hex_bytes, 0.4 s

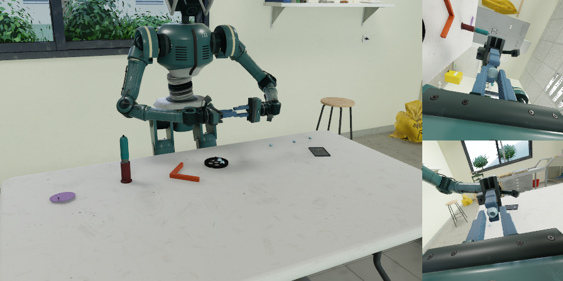R 102 499 1756, 91 0 42, 42 2 -91, 28. L 121 498 1765, -90 -1 -43, 2 -100 -3, 21. Base. Camera 1491, 0 34 94, 100 -1 0

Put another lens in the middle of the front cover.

7FE806802800800800D2F7FF806800800800800AE7800800800
